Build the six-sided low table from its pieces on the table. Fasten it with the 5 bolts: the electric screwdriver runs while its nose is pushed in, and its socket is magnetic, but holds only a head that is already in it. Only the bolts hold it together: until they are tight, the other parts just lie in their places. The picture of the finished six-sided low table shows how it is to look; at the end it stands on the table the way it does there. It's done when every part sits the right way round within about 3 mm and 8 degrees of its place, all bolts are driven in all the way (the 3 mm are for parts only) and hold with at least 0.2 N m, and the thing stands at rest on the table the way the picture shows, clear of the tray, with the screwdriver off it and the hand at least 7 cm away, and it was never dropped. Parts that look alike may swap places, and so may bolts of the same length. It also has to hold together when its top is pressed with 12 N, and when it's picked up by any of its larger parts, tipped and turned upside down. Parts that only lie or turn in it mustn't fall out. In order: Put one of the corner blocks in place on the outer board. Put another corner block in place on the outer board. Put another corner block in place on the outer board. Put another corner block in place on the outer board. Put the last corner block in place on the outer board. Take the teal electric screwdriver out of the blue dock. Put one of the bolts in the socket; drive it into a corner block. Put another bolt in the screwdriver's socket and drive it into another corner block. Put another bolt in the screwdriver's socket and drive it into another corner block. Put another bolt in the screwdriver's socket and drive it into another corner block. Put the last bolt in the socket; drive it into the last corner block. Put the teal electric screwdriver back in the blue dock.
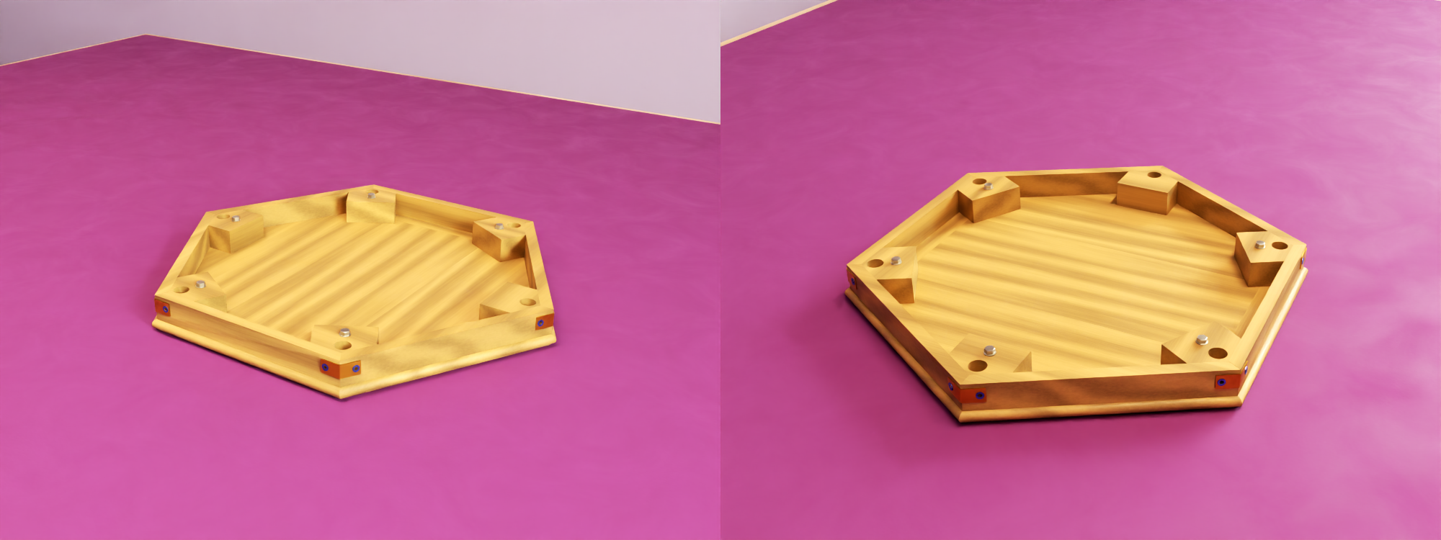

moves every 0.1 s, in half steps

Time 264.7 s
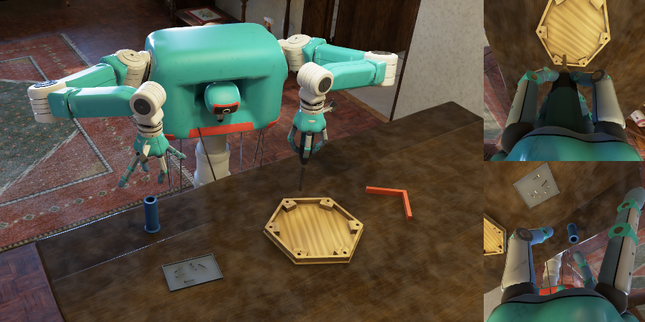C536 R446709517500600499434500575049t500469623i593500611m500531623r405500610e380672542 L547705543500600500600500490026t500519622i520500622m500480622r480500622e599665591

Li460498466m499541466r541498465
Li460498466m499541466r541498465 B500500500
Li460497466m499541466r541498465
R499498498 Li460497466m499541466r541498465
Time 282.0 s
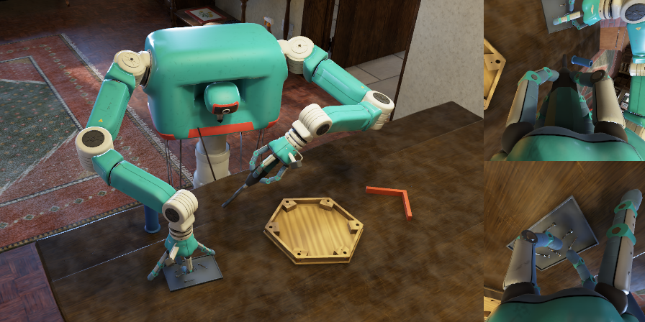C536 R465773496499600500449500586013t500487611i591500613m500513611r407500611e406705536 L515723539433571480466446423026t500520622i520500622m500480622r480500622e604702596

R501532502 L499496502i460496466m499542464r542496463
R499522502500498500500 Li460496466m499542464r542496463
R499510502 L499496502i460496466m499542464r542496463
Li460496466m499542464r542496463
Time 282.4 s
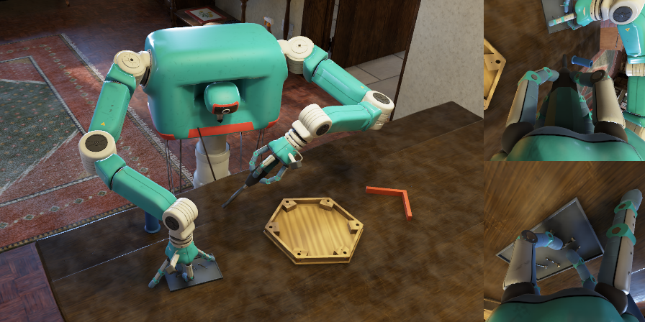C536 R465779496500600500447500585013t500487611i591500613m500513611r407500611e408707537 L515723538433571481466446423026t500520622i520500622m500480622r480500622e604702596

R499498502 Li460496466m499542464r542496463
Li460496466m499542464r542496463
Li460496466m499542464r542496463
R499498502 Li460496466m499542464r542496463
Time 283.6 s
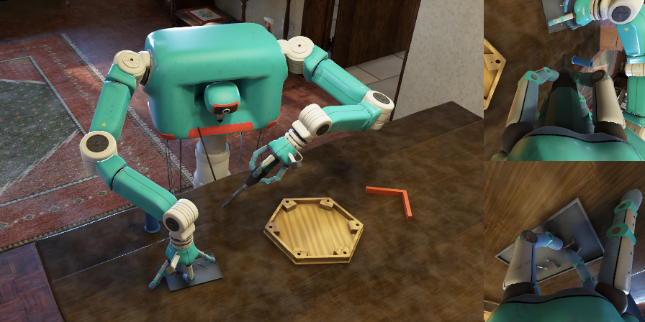C536 R465779496500600500447500585009t500488611i591500613m500510610r407500611e408708537 L515723539433571480466446423026t500520622i520500622m500480622r480500622e604702596

Rt500505500m500497502 Li460496466m499542464r542496463
Rt500505500m500496501 Li460496466m499542464r542496463
Rt500505500m500496501 Li460496466m499542464r542496463
Rt500501499m500500501 Li460496466m499542464r542496463
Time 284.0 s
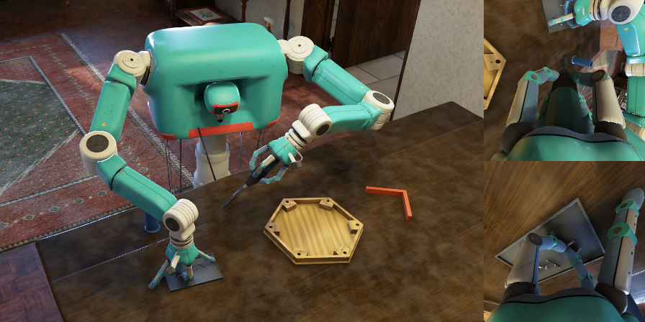C536 R465779496500600500447500585000t500494611i592500612m500506611r407500612e408708537 L515723539433571480466446423026t500520622i520500622m500480622r480500622e604702596

Rt500502498i503500497m500497497r497500498 Li460496466m499542464r542496463
Rt500503497i501500499m500495495r499500499 Li460496466m499542464r542496463
Ri499500500r501500501 Li460496466m499542464r542496463
Rt500504498i499500501m500494496r503500502 Li460496466m499542464r542496463
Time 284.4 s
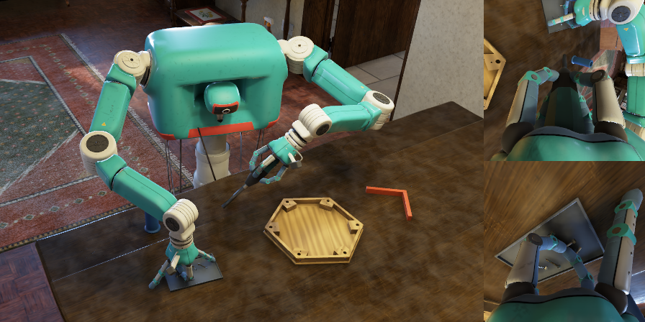C536 R465780496500600500447500585000t500494611i591500613m500506610r407500611e408708537 L515723539433571480466446423026t500520622i520500622m500480622r480500622e604702596

Rt500504497i498500501m500493495r505500504 Li460496466m499542464r542496463
Rt500505497i498500501m500492495r505500504 Li460496466m499542464r542496463
Ri497500502m500491494r505500504 Li460496466m499542464r542496463
Ri494500504r505500504 Li460496466m499542464r542496463
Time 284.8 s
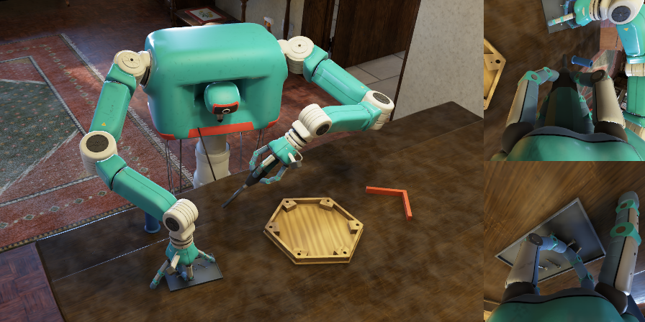C536 R465779496500600500447500585000t500494611i588500615m500506611r409500613e408708537 L515723539433571480466446423026t500520622i520500622m500480622r480500622e604702596

Rt500505496r506500504 Li460496466m499542464r542496463
Rr506500504 Li460496466m499542464r542496463
Ri494500504 Li460496466m499542464r542496463
Li460496466m499542464r542496463
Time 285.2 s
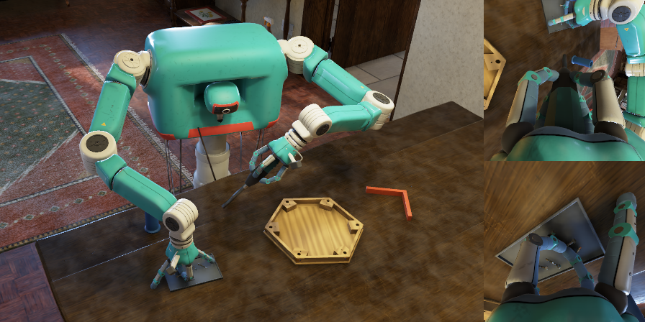C536 R465779496500600500447500585000t500494611i587500616m500505611r410500614e408708537 L515723539433571480466446423026t500520622i520500622m500480622r480500622e604702596

Li460496466m499542464r542496463
Ri495500503 Li460496466m499542464r542496463
Li460496466m499542464r542496463
Li460496466m499542464r542496463
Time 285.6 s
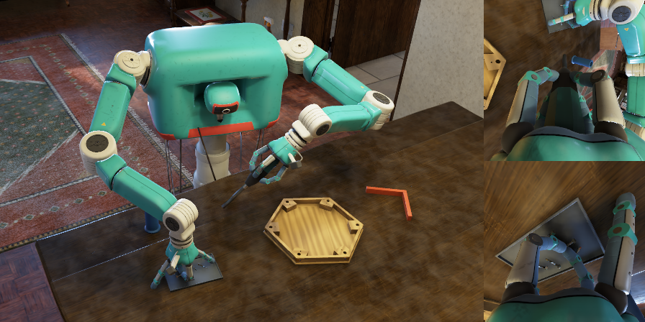C536 R465779496500600500447500585000t500494611i587500616m500505611r410500614e408708537 L515723539433571480466446423026t500520622i520500622m500480622r480500622e604702596

Li460496466m499542464r542496463
Ri494500504 Li460496466m499542464r542496463
Li460496466m499542464r542496463
Li460496466m499542464r542496463
Ri496500503m500491493 Li460496466m499542464r542496463
Li460496466m499542464r542496463
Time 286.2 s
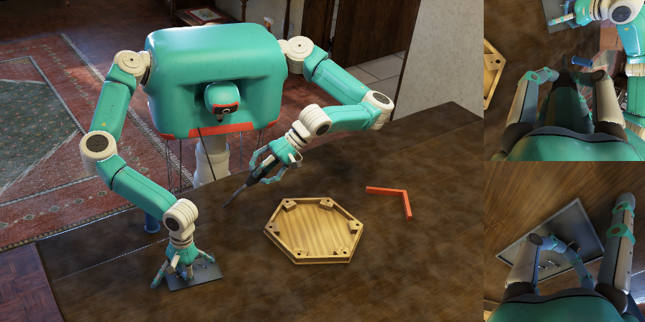C536 R465779496500600500447500585000t500494611i587500616m500505611r410500614e408708537 L515723539433571480466446423026t500520622i520500622m500480622r480500622e604702596

Ri497500502 Li460496466m499542464r542496463
Ri498500502 Li460496466m499542464r542496463
Li460496466m499542464r542496463
Li460496466m499542464r542496463
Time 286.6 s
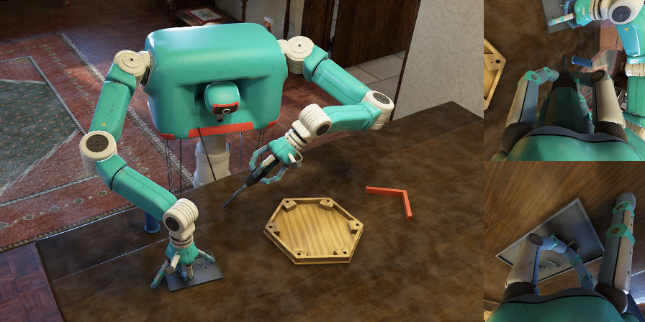C536 R465779496500600500447500585000t500494611i587500616m500505611r410500614e408708537 L515723539433571480466446423026t500520622i520500622m500480622r480500622e604702596

Li460496466m499542464r542496463
R498500501t500506496i496500502m500490492 Li460496466m499542464r542496463
R499494502t500506495i496500503m500489491 Li460496466m499542464r542496463
R499484502i495500503 Li460496466m499542464r542496463
R498474501i495500503r506500504 Li460496466m499542464r542496463
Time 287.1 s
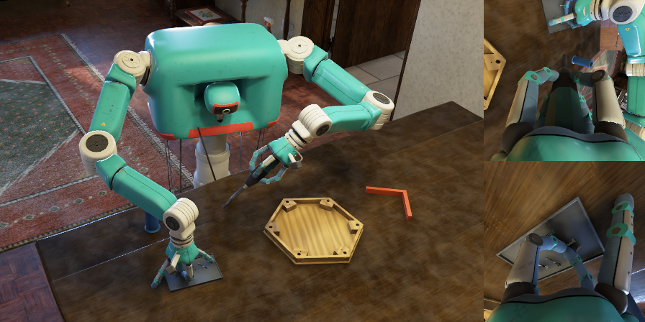C536 R465778496500600500447500585000t500494611i585500618m500505611r413500616e408707537 L515723539433571481466447423026t500520622i520500622m500480622r480500622e604702596

R498458501498496499500i498500501r506500504 Li460496466m499542464r542496463
R499440504499492498500i498500501r506500503 Li460496466m499542464r542496463
R498440514498472493500i497500501r505500503 Li460496466m499542464r542496463
R498458529496440484500 Li460496466m499542464r542496463
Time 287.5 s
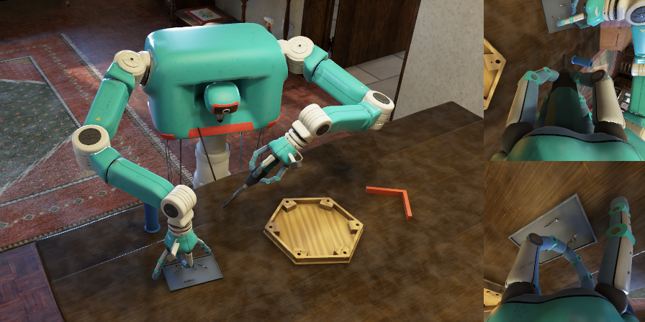C536 R465768497503600499439503579000t500494611i581500620m500505611r420500620e403702536 L515723539432571481466446423026t500520622i520500622m500480622r480500622e604702596

R498476537496418478500i497500501r504500502 Lt500473482i460496466m499542465r542496463
R495484538494412477500i496500502r502500501 Li460496466m499542465r542496463
R495486538492412477500 Li460496466m499542464r542496463
R495488538492412477500r501500500 Li460496466m499542464r542496463
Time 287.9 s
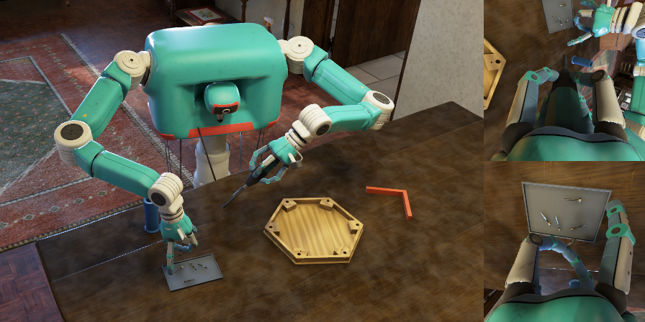C536 R465764505520598502405519525000t500494611i577500621m500505611r422500621e391701539 L515723539433571481466446423026t500520622i520500622m500480622r480500622e604702596

R496488536488414476500 Li460496466m499542464r542496463
R498488537481416473500r501500500 Li460496466m499542464r542496463
R497488539475418472500r502500501 Li460496466m499542464r542496463
R497486539473418471500 Li460495466m499542464r542496463
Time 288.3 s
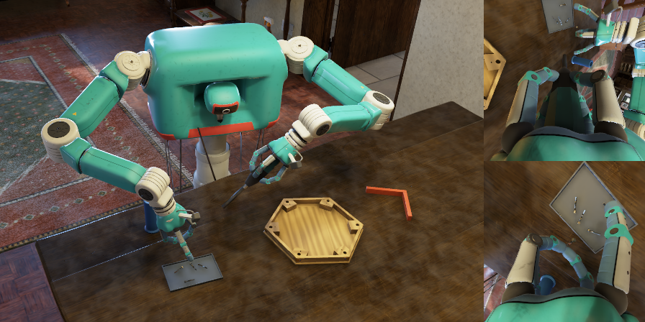C536 R465762513536593506415535461000t500494611i575500622m500505611r424500621e382702543 L515723539433571481466446423026t500520622i520500622m500480622r480500622e604702596

R497488539473418471500 Li460495466m499542464r542496463
R499488539471418471500 Li460495466m499542464r542496463
R497488539465420469500 Li460495466m499542464r542496463
R496488536461424468500 Li460495466m499542464r542496463
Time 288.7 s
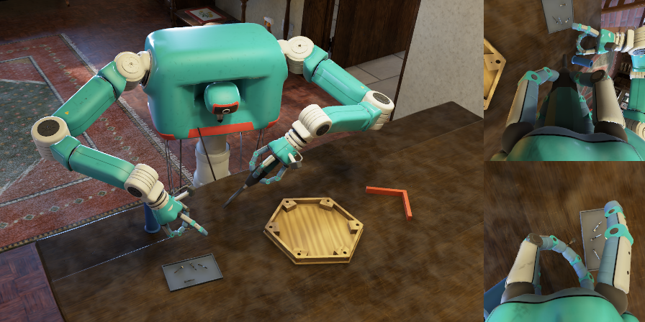C536 R465760522550586512463534413000t500494611i575500622m500505611r425500622e374704548 L515723539433571481466446423026t500520622i520500622m500480622r480500622e604702596

R496488536456426466500e465506527 Li460495467m499542465r542496463
R497488539454430466500 Li460495467m499542465r542496463
R506486537454430466500 Li460495466m499542464r542496463
R519486535455432468500 Li460495466m499542464r542496463
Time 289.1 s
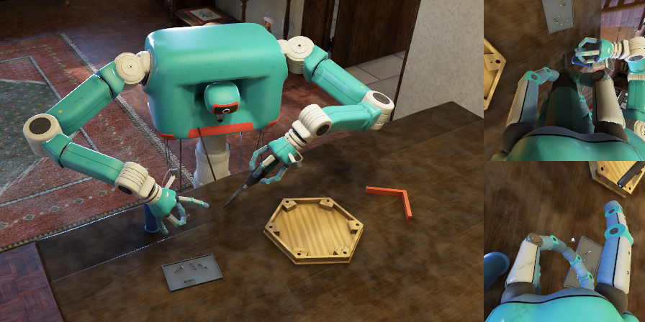C536 R465757530563576515520503402000t500494611i575500622m500505611r425500622e367707554 L515723539433571481466446423026t500520622i520500622m500480622r480500622e604702596

R543486525466448475500 Li460495466m499542464r542496463
R568488510483474487500 Li460495467m499542465r542496463
R575492499 Li460495467m499542465r542496463
R566492496 Li460495466m499542464r542496463
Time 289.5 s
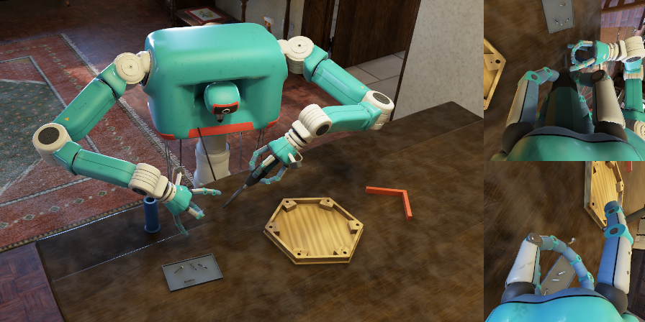C536 R478756532568571520543484411000t500494611i575500622m500505611r425500622e375712550 L515723539433571481466446423026t500520622i520500622m500480623r480500622e604702596

R548492491500500500500 Li460495466m499542464r542496463
R534492489 Li460495467m499542465r542496463
R522494490 Li460495467m499542465r542496463
Li460495467m499542465r542496463
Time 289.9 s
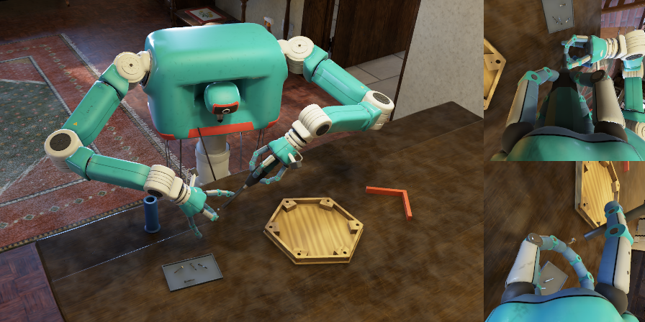C536 R486755530568571520543485411000t500494611i575500622m500505611r425500622e383714546 L515723539433571480466446423026t500520622i520500622m500480623r480500622e604702596

Li460495466m499542464r542496463
Li460495466m499542464r542496463
Li460495467m499542465r542496463
Li460495467m499542465r542496463
Li460495467m499542465r542496463
Li460495466m499542464r542496463
Li460495466m499542464r542496463
Li460495467m499542465r542496463
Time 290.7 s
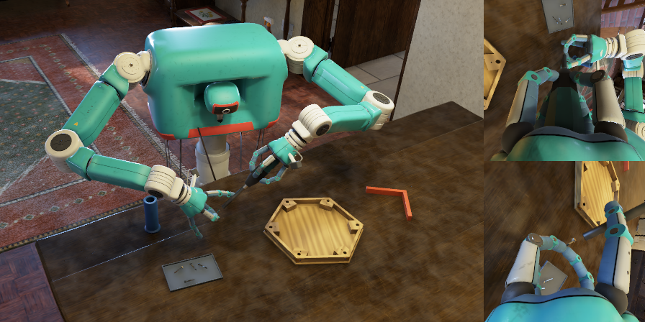C536 R486755530568571520543485411000t500494611i575500622m500505611r425500622e383714546 L515723539433571481466446423026t500520622i520500622m500480623r480500622e604702596

Li460495467m499542465r542496463
Li460495467m499542465r542496463
Li460495466m499542464r542496463
Li460495466m499542464r542496463
Li460495467m499542465r542496463
Li460495467m499542465r542496463
Li460495467m499542465r542496463
Li460495466m499542464r542496463
Rt500506496 Li460495466m499542464r542496463
Li460495467m499542465r542496463
Li460495467m499542465r542496463
Rt500506495 Li460495467m499542465r542496463
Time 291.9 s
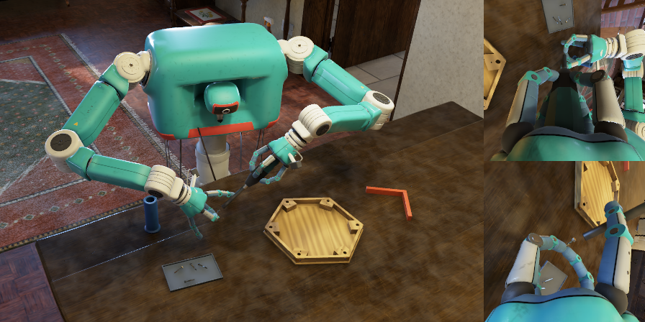C536 R486755530568571520543485411000t500494611i575500622m500505611r425500622e383714546 L515723539433571481466446423026t500520622i520500622m500480623r480500622e604702596

Li460495466m499542464r542496463
Li460495466m499542464r542496463
Li460495467m499542465r542496463
Li460495467m499542465r542496463
Li460495467m499542465r542496463
Li460495467m499542465r542496463
Li460495467m499542465r542496463
Li460495466m499542464r542496463
Li460495466m499542464r542496463
Li460495467m499542465r542496463
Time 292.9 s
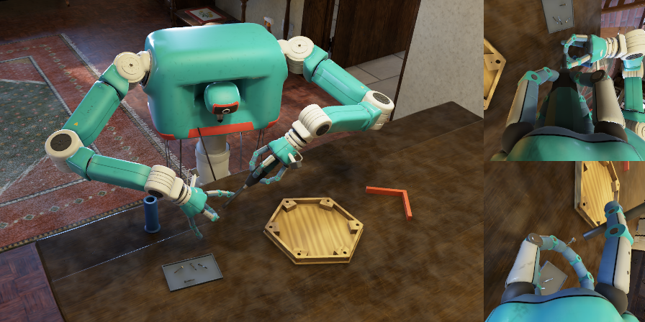C536 R486755530568571520543485411000t500494611i575500622m500505611r425500622e383714546 L515723539433571481466446423026t500520622i520500622m500480622r480500622e604702596

Li460495467m499542465r542496463
Li460495467m499542465r542496463
Li460495467m499542465r542496463
Li460495467m499542465r542496463
Li460495467m499542465r542495463
Li460495467m499542465r542495463
Li460495467m499542465r542495463
Li460495467m499542465r542495463
Li460495467m499542465r542495463
Li460495467m499542465r542495463
Li460495467m499542465r542495463
Li460495467m499542465r542495463
Li460495467m499542465r542495463
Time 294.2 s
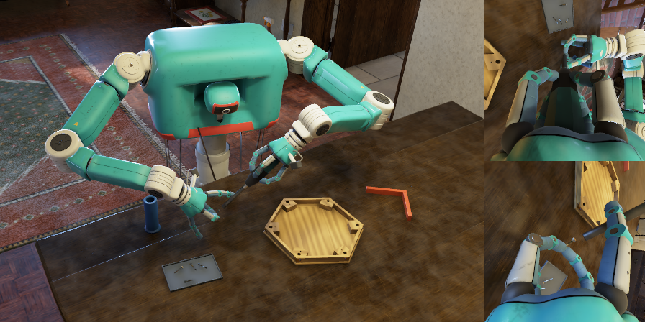C536 R486755530568571520543485411000t500494611i575500622m500505611r425500622e383714546 L515723539433571481466446423026t500520622i520500622m500480623r480500622e604702596

Li460495467m499542465r542495463
Li460495467m499542465r542495463
Li460495467m499542465r542495463
Li460495467m499542465r542495463
Li460495467m499542465r542495463
Li460495467m499542465r542495463
Li460495467m499542465r542495463
Li460495467m499542465r542495463
Li460495467m499542465r542495463
Li460495467m499542465r542495463
Li460495467m499542465r542495463
Li460495467m499542465r542495463
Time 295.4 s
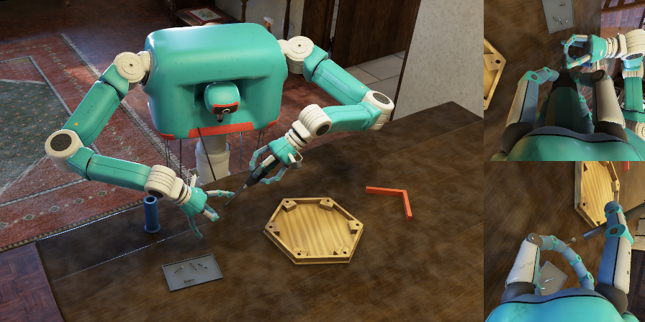C536 R486755530568571520543485411000t500494611i575500622m500505611r425500622e383714546 L515723539433571481466446423026t500520622i520500622m500480623r480500622e604702596

Li460495467m499542465r542495463
Li460495467m499542465r542495463
Li460495467m499542465r542495463
Li460495467m499542465r542495463
Li460495467m499542465r542495463
Li460495467m499542465r542495463
Rm500490492 Li460495467m499542465r542495463
Li460495467m499542465r542495463
Li460495467m499542465r542495463
Li460495467m499542465r542495463
Li460495467m499542465r542495463
Li460495467m499542465r542495463
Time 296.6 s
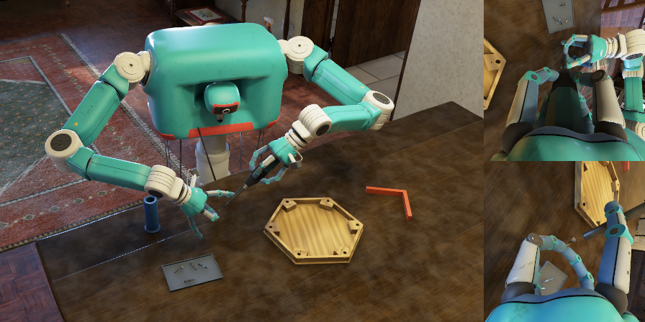C536 R486755530568571520543485411000t500494611i575500622m500505611r425500622e383714546 L515723539433571481466446423026t500520622i520500622m500480623r480500622e604702596

Li460495466m499542465r542495463
Li460495466m499542465r542495463
Rt500507494 Li460495467m499542465r542495463
Li460495467m499542465r542495463
Li460495467m499542465r542495463
Li460495466m499542465r542495463
Li460495466m499542465r542495463
Li460495466m499542465r542495463
Li460495467m499542465r542495463
Li460495467m499542465r542495463
L497498503i460495466m499542465r542495463
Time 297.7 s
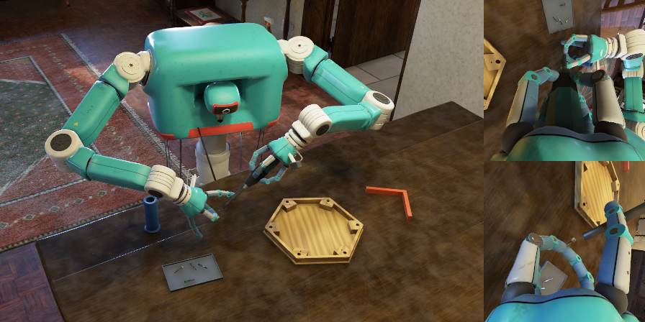C536 R486755530568571520543485411000t500494611i575500622m500505611r425500622e383714546 L515723539433571481466446423026t500520622i520500622m500480623r480500622e604702596

L493502502i460495466m499542465r542495463
L491504502i460495466m499542465r542495463
L492502500i460495467m499542465r542495463
R499494502 L494500500i460495467m499542465r542495463
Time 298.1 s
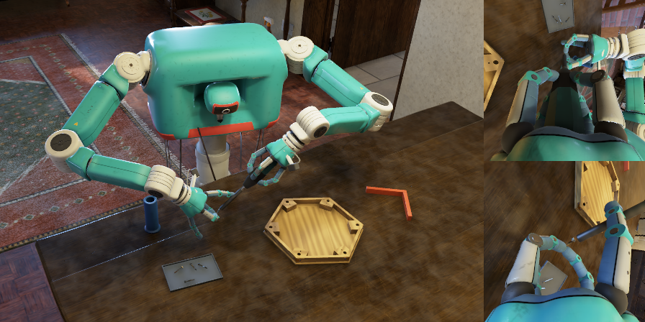C536 R486755530568571520543485411000t500494611i575500622m500505611r425500622e383714546 L514725538433571481466447423026t500520622i520500622m500480623r480500622e603703596

L496500501498502499500i460495466m499542465r542495463
L498498501485516496500i460495466m499542465r542495463
L499496504471530492500i460495466m499542465r542495463
L498496506462540489500i460495466m499542465r542495463
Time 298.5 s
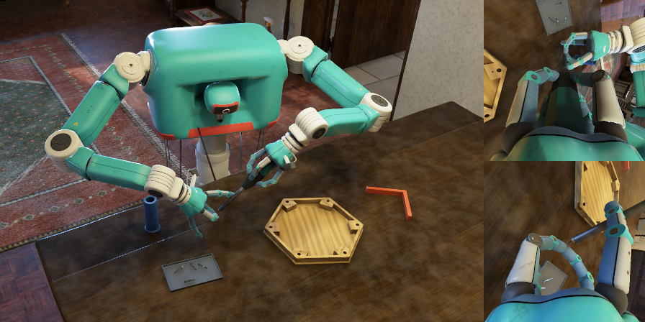C536 R486755530568571520543485411000t500494611i575500622m500505611r425500622e383714546 L513726538432571481456440434026t500520622i520500622m500480622r480500622e602703595

L498496506458544488500t500474482i460495466m499542465r542495463
R499496502 L498496506454548487500i460495467m499542465r542495463
L498496506452550486500i460495466m499542465r542495463
L498496506452552486500i460495466m499542464r542495463
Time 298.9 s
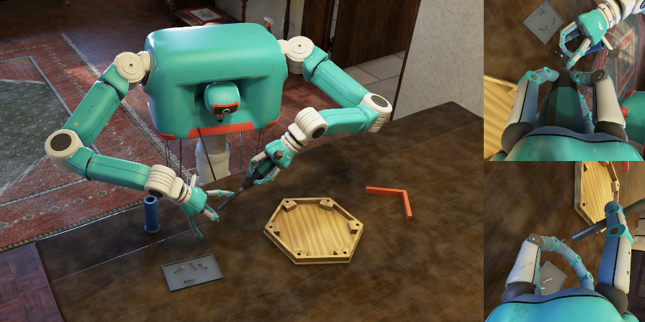C536 R486754530568571520543484411000t500496610i575500622m500504610r425500622e383714546 L513726539433571480435430471026t500520622i520500622m500480622r480500622e602704596

R499498502 L498494506450552485500i460495466m499542464r542495463
L499494504454550487500i460495466m499542465r542495463
L499494504462542489500i460495466m499542465r542495463
L499494502492510498500i460495466m499542465r542495463
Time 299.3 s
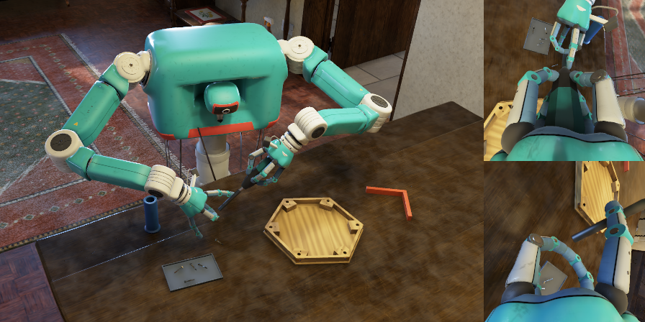C536 R486755530568571520543484411000t500496610i576500622m500504610r425500622e383714546 L513726539433571480426438527026t500520622i520500622m500480622r480500622e602704596

L499494502529470508500i460495466m499542465r542495463
L500494500548450514500i460495466m499542465r542495463
L498494499554444516500i460495466m499542465r542495463
L498494499556442516500i460495466m499542465r542495463
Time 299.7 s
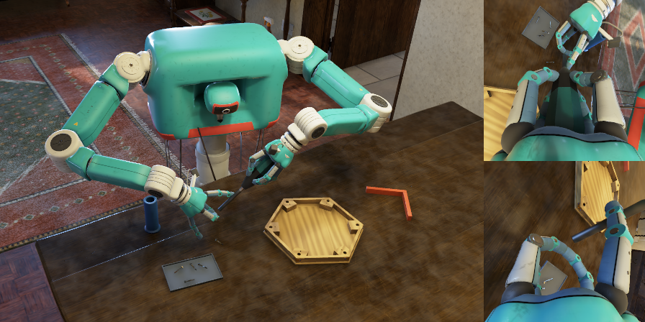C536 R486755530568571520543484411000t500496610i576500622m500504610r425500622e383714546 L513726539433571480431430484026t500520622i520500622m500480622r480500622e602704595

L500494500556442516500i460495466m499542465r542495463
L502496501554444516500i460495467m499542465r542495463
L500496500546452513500i460495467m499542465r542495463
L500496500513486504500i460495466m499542464r542495463
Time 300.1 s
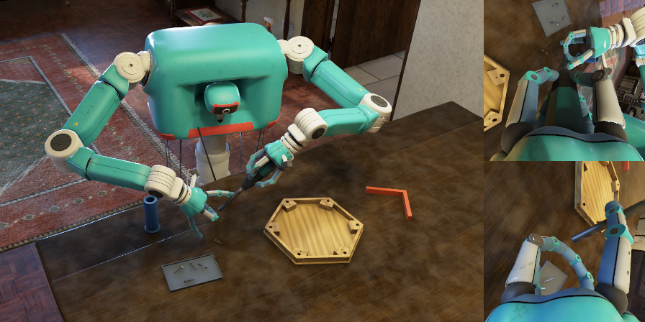C536 R486755530568571520543484411000t500496610i576500622m500504610r425500622e383714546 L513726539433571481453438437026t500520622i520500622m500480622r480500622e602704595

L499494502476524495500i460495466m499542464r542495463
L501494504459542490500i460495467m499542465r542495463
L501494504462540489500i460495466m499542465r542495463
L499496502488512497500i460495467m499542465r542495463
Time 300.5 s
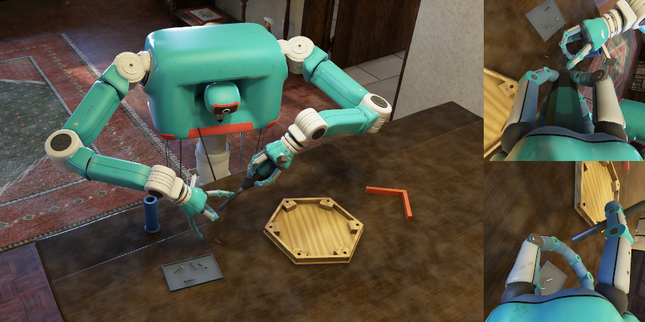C536 R486755530568571520543485411000t500496610i576500622m500504610r425500622e383714546 L513726539432571481439431460026t500520622i520500622m500480622r480500622e602704596

L499496502519480506500i460495467m499542465r542495463
L499496502521478506500i460495467m499542465r542495463
L499494502510490503500i460495466m499542464r542495462
Li460495467m499542465r542495463
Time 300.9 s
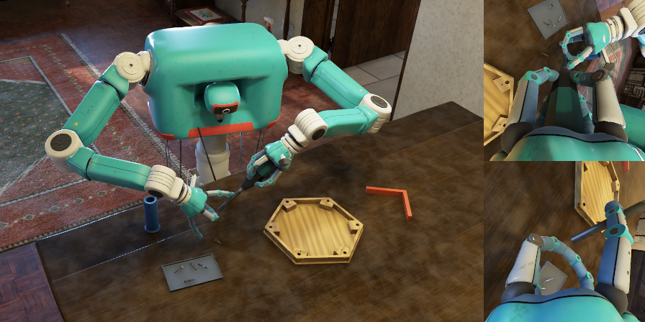C536 R486755530568571520543485411000t500496610i576500622m500504610r425500622e383714546 L513726538432571481446434447026t500520622i520500622m500480622r480500622e602704595

Li460495466m499542465r542495463
Li460495466m499542465r542495463
Li460495467m499542465r542495463
Li460495467m499542465r542495463
Li460495467m499542465r542495463
Li460495467m499542465r542495463
Li460495467m499542465r542495463
Li460495467m499542465r542495463
Li460495467m499542465r542495463
Li460495467m499542465r542495463
Li460495467m499542465r542495463
Li460495467m499542465r542495463
Li460495467m499542465r542495463
Li460495467m499542465r542495463
Li460495467m499542465r542495463
Li460495467m499542465r542495463
Li460495467m499542465r542495463
Li460495467m499542465r542495463
Li460495467m499542465r542495463
Li460495467m499542465r542495463
Li460495467m499542465r542495463
Li460495467m499542465r542495463
Li460495467m499542465r542495463
Li460495467m499542465r542495463
Li460495467m499542465r542495463
Li460495467m499542465r542495463
Li460495467m499542465r542495463
Li460495467m499542465r542495463
Li460495467m499542465r542495463
Li460495467m499542465r542495463
Li460495467m499542465r542495463
Li460495467m499542465r542495463
Li460495467m499542465r542495463
Li460495467m499542465r542495463
Li460495467m499542465r542495463
Li460494467m499542465r542495463
Li460494467m499542465r542495463
Li460494467m499542465r542495463
Li460494467m499542465r542495463
Li460494467m499542465r542495463
Li460494467m499542465r542495463
Li460494467m499542465r542495463
Li460494467m499542465r542495463
Li460494467m499542465r542495463
Li460494467m499542465r542495463
Li460494467m499542465r542495463
Li460494467m499542465r542495463
Li460494467m499542465r542495463
Li460494467m499542465r542495463
Li460494467m499542465r542495463
Li460494467m499542465r542495463
Li460494467m499542465r542495463
Li460494467m499542465r542495463
Li460494467m499542465r542495463
Li460494467m499542465r542495463
Li460494467m499542465r542495463
Li460494467m499542465r542495463
Li460494466m499542465r542495463
Lt500474483i460494466m499542465r542495463
Li460494467m499542465r542495463
Li460494467m499542465r542495463
Li460494467m499542465r542495463
Li460494467m499542465r542495463
Li460494467m499542465r542495463
Li460494467m499542465r542495463
Li460494467m499542465r542495463
Li460494467m499542465r542495463
Li460494467m499542465r542495463
Li460494467m499542465r542495463
Li460494467m499542465r542495463
Li460494466m499542465r542495463
Li460494466m499542465r542495463
Li460494467m499542465r542495463
Li460494467m499542465r542495463
Li460494467m499542465r542495463
Li460494466m499542465r542495463
Li460494466m499542465r542495463
Li460494466m499542465r542495463
Li460494467m499542465r542495463
Li460494467m499542465r542495463
Li460494466m499542465r542495463
Li460494466m499542465r542495463
Li460494466m499542465r542495463
Li460494466m499542465r542495463
Li460494467m499542465r542495463
Li460494467m499542465r542495463
Li460494466m499542465r542495463
Li460494466m499542465r542495463
Li460494466m499542465r542495463
Li460494466m499542465r542495463
Li460494466m499542465r542495463
Li460494466m499542465r542495463
Li460494466m499542465r542495463
Li460494466m499542465r542495463
Li460494466m499542465r542495463
Li460494466m499542465r542495463
Li460494466m499542465r542495463
Li460494466m499542465r542495463
Li460494466m499542465r542495463
Li460494466m499542465r542495463
Li460494466m499542465r542495463
Li460494466m499542465r542495463
Li460494466m499542465r542495463
Rt500505496i501500499m500492494r499500499 L507488504i460494466m499542465r542495463
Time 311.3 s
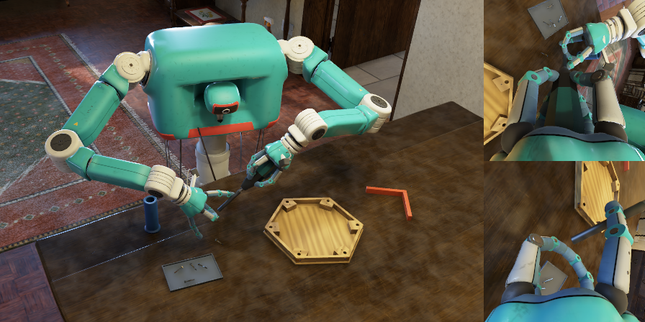C536 R486755530568571520543485411000t500496610i576500622m500504610r425500622e383714546 L513726538432571481447434447026t500520622i520500622m500480622r480500622e602704595

Rt500500498i508500496m500498497r492500496 L524472509499500498500i460494466m499542465r542495463
R490496499499500502500t500494500i515500491m500505500r486500492 L543462517501500490500i460494466m499542465r542495463
R464496489496500505500t500492502i515500490m500509502r484500491 L559464528508500473500i460494466m499542465r542495463
R458502488494500519500t500493502i513500490r487500491 L568474539513500454500i460494466m499542465r542495462
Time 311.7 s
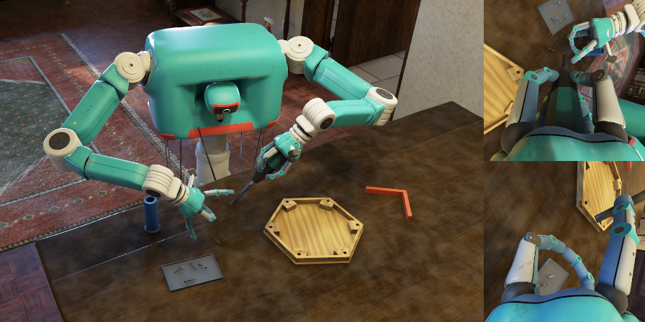C536 R484755529567572520543485411000t500493609i585500617m500505609r416500618e381712547 L520721541436575481443438446026t500520622i520500622m500480622r480500622e606697598

R492508498485498550500i509500493m500506502r490500492 L570486546517500441500i460494466m499542465r542495462
R529510502479498571500 L568496545518500439500i460494466m499542465r542495462
R541508502477500572500 L564496538517500442500i460494466m499542465r542495463
R536508504479502565500 L551494534515500450500i460494466m499542465r542495463
